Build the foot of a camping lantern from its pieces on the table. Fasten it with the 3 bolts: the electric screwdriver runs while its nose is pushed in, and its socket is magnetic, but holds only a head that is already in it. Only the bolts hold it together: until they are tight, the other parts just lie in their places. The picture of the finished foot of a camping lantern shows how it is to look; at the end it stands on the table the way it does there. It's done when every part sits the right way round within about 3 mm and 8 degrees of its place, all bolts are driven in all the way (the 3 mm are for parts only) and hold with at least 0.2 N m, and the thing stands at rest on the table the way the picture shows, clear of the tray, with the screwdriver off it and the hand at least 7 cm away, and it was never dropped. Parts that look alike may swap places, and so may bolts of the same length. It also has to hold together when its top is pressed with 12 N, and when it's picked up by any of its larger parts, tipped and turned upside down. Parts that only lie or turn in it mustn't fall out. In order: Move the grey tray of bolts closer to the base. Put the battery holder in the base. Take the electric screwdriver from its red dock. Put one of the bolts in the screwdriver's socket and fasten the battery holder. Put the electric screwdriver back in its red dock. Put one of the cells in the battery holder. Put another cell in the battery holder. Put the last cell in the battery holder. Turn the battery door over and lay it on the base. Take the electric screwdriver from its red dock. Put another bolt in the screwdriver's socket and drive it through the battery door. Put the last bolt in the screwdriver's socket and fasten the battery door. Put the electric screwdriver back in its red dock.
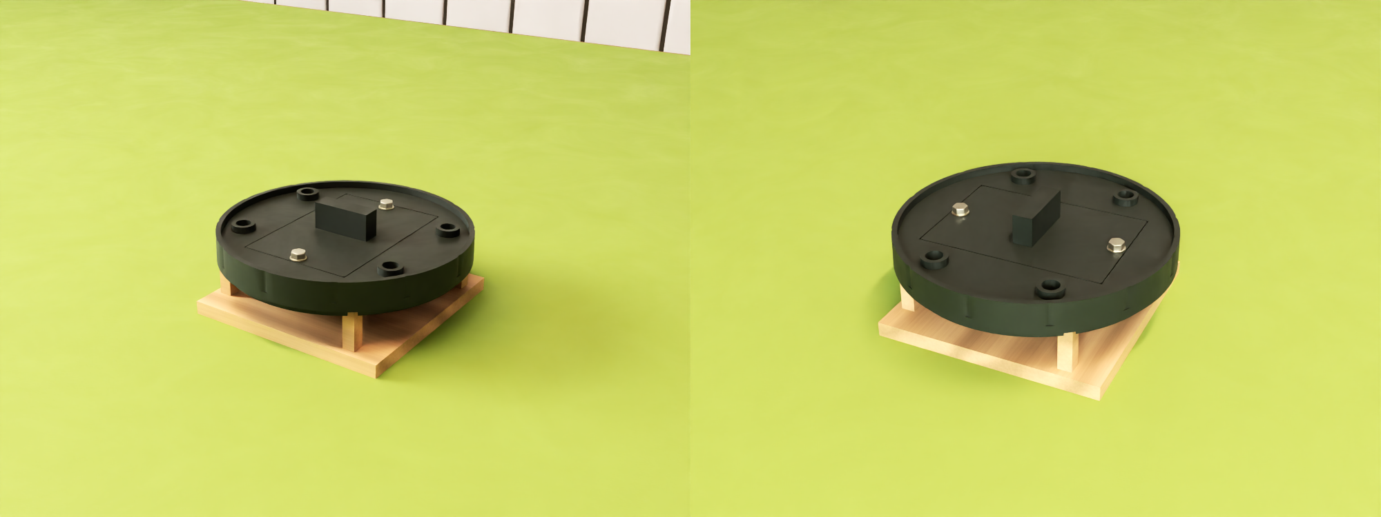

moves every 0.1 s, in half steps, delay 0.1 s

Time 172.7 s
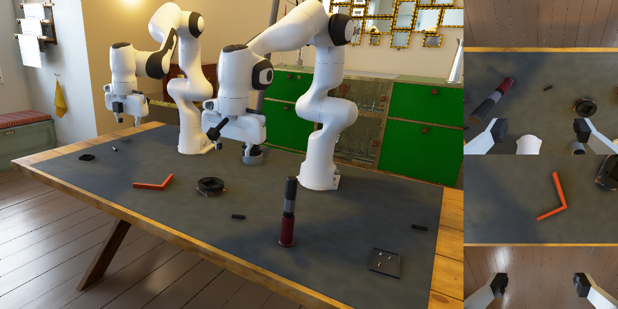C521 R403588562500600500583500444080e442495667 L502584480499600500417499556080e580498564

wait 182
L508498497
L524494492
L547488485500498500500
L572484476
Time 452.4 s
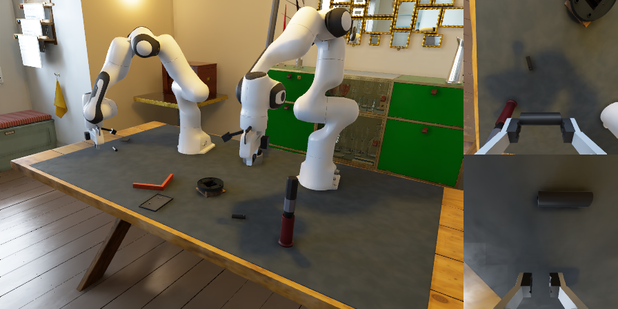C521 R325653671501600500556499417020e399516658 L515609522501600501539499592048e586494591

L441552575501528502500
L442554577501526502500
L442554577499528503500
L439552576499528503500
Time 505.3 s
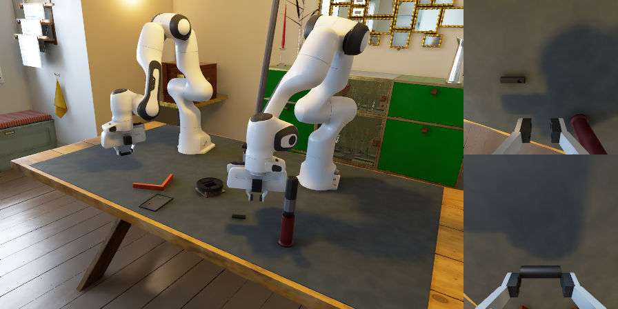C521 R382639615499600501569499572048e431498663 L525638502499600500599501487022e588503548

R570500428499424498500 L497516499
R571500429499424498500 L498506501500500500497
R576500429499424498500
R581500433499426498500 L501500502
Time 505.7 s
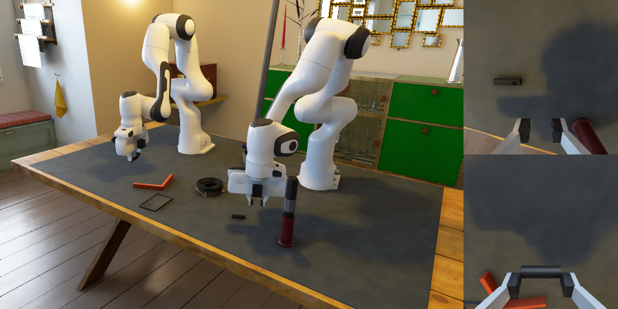C521 R398640600500600501519499598048e434499659 L525640502500600500599500487020e588504546

R582498434498426501500
R584498438500424500500
R586500441499424498500
R585500444499424498500e521506477
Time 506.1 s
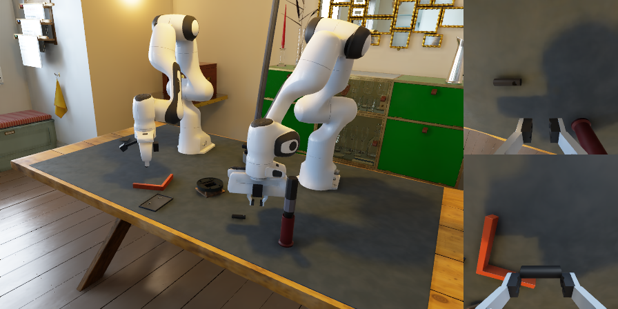C521 R416639587499600501463499593048e437500655 L525640502500600500599500487020e588504546

R587500447499424498500
R590498448500424500500
R594498450500424500500
R595498452499426498500
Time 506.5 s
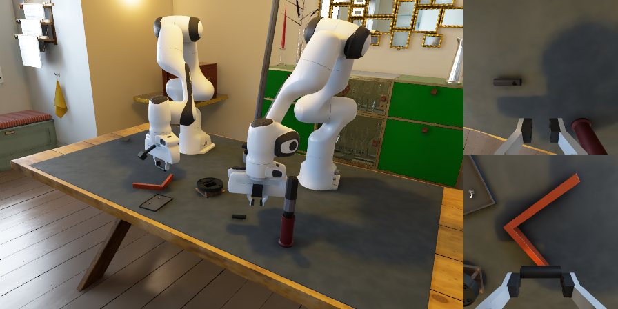C521 R437639575499600501415499552048e441501650 L525640502500600500599500487020e588504546

R594500455499426498500
R597502458499426498500
R599500462500426500500
R599498466500428500500
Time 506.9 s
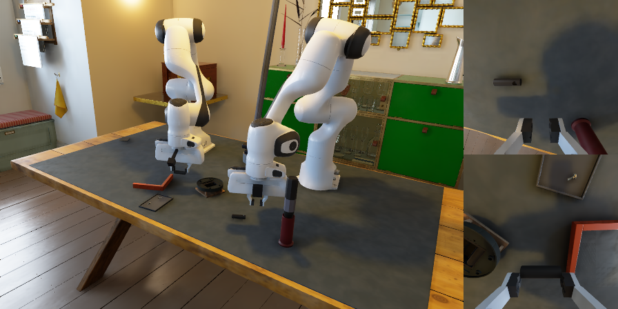C521 R458639566499600500400499499048e444504644 L525640502500600500599500487020e588504546

R600498468500428500500
R600500470501430497500e519516474
R592504477501438497500
R581508482499448498500
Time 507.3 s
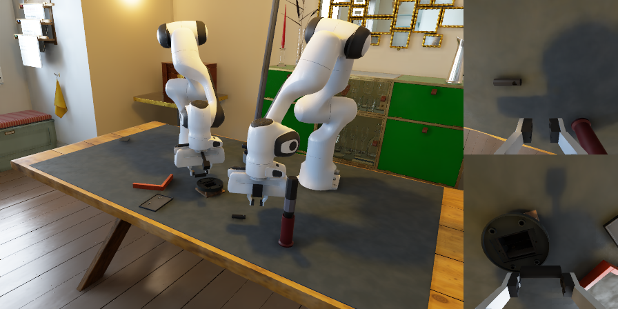C521 R478640561500600501412500452048e448507639 L525640502500600500599500487020e588504546

R553514490500466500500
R527518495500484500500
R505514497499496498500
hold
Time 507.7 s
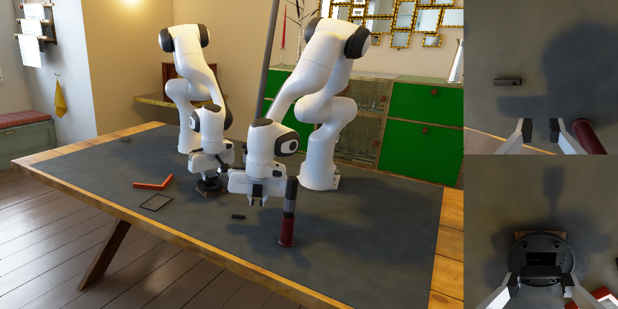C521 R483642560500600501419500442048e449511635 L525640502500600500599500487020e588504546

hold
hold
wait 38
R500504500502500499500
R500508500505500492500
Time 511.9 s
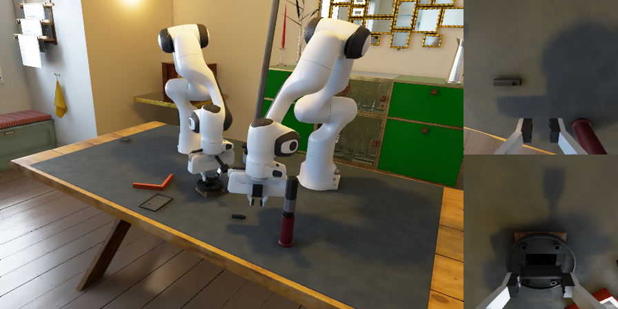C521 R483642560500600500419500442048e449511634 L525640502500600500599500487020e588504546

R498512501507500489500
R498510501507502489500
R501512502508502490500
R500512500508500490500
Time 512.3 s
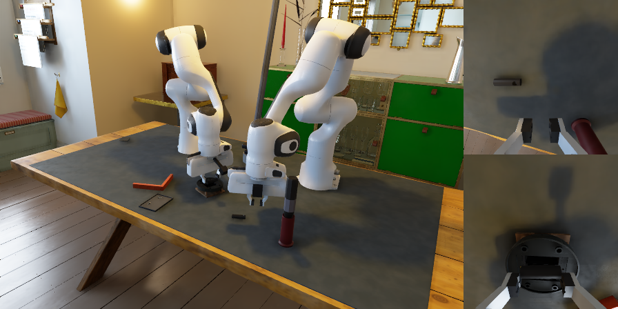C521 R483645560507600505419509443048e445513632 L525640502500600500599500487020e588504546

R499512498505500492500
R500510500
R500508500498500501500
R498504497498500504500
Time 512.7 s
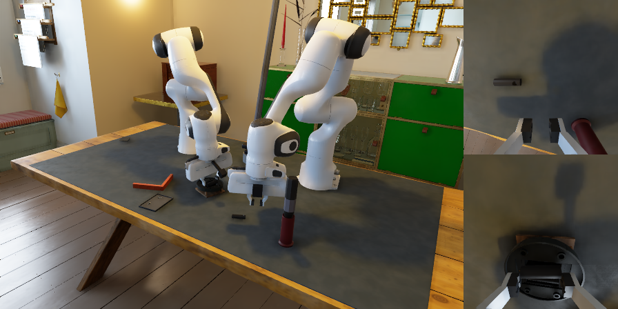C521 R483647560511599508419514443048e443515630 L525640502500600500599500487020e588504546

R498502497496500505500
R499502498495500508500
R498504501494500509500
R497506499492500510500
